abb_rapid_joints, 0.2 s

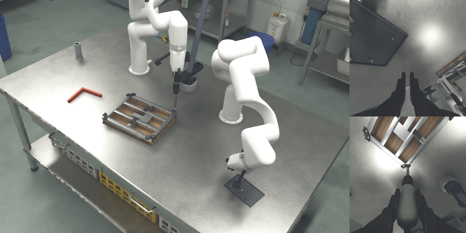R joints 53 1 12 110 0 68 108, 257 110 1024, 1 1 -100, -67 -74 -1, 31. L joints -8 31 -37 108 29 84 -34, 405 549 836, -24 -53 -81, 49 -79 37, 8. Camera 1370 960 1989, -60 -46 -66, -63 78 3
T_ROB_R: MoveAbsJ [53.4,0.9,12.5,110.2,-0.1,68.4,108.2], vmax, fine, tool0;
T_ROB_R: g_MoveTo 30.8;
T_ROB_L: MoveAbsJ [-8.2,31.4,-36.9,108.5,29.4,83.7,-33.6], vmax, fine, tool0;
T_ROB_L: g_MoveTo 8.0;

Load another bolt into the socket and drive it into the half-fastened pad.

T_ROB_R: MoveAbsJ [53.4,0.8,12.5,110.1,-0.1,68.6,108.1], vmax, fine, tool0;
T_ROB_R: g_MoveTo 0.0;
T_ROB_L: MoveAbsJ [-4.8,34.7,-42.1,106.7,29.0,80.7,-20.1], vmax, fine, tool0;
T_ROB_L: g_MoveTo 9.0;
